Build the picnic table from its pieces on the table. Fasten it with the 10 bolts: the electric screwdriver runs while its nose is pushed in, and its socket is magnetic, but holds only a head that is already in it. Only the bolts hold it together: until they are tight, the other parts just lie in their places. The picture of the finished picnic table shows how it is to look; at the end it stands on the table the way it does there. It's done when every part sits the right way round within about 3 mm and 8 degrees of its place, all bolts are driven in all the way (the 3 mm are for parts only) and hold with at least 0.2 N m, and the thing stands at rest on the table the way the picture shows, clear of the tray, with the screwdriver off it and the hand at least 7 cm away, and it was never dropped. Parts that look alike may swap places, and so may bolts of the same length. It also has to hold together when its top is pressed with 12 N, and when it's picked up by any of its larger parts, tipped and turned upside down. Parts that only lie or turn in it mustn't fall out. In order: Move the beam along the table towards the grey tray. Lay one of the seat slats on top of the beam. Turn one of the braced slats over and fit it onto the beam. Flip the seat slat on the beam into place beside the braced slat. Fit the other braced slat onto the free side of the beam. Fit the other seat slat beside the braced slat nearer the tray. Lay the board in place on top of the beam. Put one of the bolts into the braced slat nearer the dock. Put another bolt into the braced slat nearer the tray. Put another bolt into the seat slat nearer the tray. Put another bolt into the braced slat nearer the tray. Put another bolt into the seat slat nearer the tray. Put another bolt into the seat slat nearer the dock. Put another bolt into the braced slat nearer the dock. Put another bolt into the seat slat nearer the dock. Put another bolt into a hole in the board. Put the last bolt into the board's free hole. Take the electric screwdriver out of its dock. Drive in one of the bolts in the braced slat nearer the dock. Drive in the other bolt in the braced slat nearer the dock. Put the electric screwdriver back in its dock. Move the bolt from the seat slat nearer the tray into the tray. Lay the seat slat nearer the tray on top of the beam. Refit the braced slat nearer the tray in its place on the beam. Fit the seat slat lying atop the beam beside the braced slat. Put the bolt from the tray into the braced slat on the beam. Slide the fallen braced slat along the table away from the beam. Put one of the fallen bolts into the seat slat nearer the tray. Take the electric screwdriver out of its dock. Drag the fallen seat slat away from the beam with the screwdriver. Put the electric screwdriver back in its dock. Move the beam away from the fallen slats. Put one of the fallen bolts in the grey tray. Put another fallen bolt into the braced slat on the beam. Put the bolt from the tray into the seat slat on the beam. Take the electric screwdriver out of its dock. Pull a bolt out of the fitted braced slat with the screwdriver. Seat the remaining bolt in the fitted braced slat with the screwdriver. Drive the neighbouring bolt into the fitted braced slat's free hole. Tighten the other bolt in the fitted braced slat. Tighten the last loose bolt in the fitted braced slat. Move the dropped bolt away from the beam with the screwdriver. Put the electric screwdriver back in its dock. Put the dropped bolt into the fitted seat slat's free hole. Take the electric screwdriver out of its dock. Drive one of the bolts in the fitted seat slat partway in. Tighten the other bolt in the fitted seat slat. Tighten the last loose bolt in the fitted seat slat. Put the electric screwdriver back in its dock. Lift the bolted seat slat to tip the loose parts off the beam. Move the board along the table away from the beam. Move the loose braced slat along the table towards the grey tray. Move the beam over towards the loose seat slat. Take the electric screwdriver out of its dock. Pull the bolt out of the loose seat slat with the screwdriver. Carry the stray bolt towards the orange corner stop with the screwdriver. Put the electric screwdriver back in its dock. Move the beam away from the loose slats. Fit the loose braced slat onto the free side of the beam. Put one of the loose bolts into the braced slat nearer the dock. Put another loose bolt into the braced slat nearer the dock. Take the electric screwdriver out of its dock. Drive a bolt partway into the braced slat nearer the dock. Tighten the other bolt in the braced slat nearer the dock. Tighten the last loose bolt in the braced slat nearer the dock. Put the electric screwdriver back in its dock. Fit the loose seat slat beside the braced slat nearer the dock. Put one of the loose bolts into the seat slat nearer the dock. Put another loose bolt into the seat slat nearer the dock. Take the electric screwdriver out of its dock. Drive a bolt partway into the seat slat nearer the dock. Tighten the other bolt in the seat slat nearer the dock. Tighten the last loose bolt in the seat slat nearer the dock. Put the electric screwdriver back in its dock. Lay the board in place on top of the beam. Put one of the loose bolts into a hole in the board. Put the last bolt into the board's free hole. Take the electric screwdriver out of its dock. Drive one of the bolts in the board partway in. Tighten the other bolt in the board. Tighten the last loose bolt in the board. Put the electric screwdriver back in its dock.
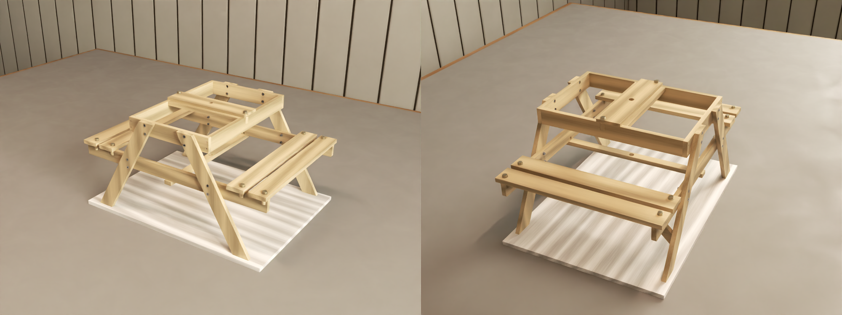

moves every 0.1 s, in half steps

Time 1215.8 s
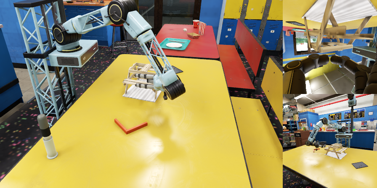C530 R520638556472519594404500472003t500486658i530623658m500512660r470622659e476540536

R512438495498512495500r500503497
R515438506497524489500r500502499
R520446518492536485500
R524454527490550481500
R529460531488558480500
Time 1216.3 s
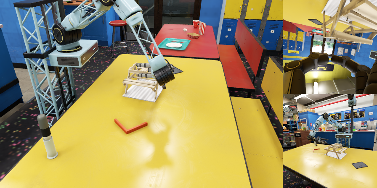C530 R526623560506527596401513503004t500486658i530625657m500513660r470625657e465519538

R528464533489562483500
R526468532490562488500
R522470535492564494500
R520472535494564499500
R513474534496562503500
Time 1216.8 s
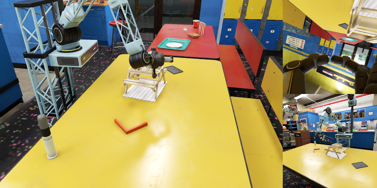C530 R534616567555530578416521550004t500485658i530625657m500513660r470625657e449494547

R510476532499560506500e446430546
R506480531502558513500
R501482528505554516500
R500482530506552519500
R497482530506552523500
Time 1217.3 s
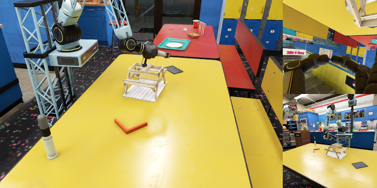C530 R536610575584538539454510588004t500485658i530625657m500513660r470625657e437478563

R492482528508552527500
R488480527510554532500e432444588
R484480526512552536500
R477480526514550542500
R475482525515546544500
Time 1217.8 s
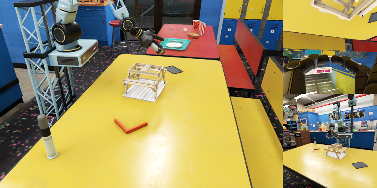C530 R532605581578563506500492600004t500485658i530625657m500513660r470625657e420464585

R473484522515540544500
R471486516513536543500
R474488511513530539500
R477490513511522535500e479496493
R477494508511522535500
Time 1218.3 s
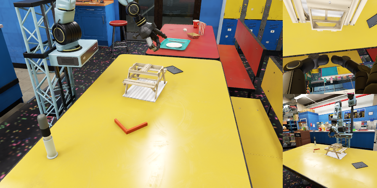C530 R524603584552585496531486594004t500485658i530625657m500513660r470625657e408460592

R475496514513522539500
R470498513515522544500
R465498511515522549500
R465500511516520547500
R472500510514516542500
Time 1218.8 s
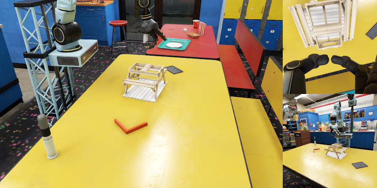C530 R514602588515599501554491584004t500485658i530625657m500513660r470625657e412462590

R480502503509512530500
R488502501506508519500
R495500502
hold
hold
hold
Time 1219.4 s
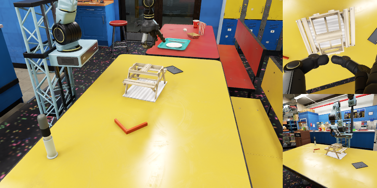C530 R511602588504600504558495581004t500485658i530625657m500513660r470625657e417463587

hold
hold
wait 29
R503506506500504500500
R510512515499510502500
R520524531497520501500
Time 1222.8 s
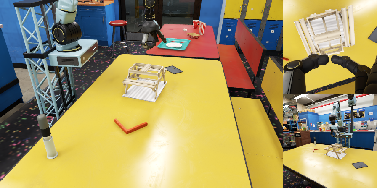C530 R513604590503600503563495578004t500485658i530625657m500513660r470625657e418464587

R528534549497532501500
R533542561497542501500
R537548567496546500500
R541552572496548500500
R544552574496548500500
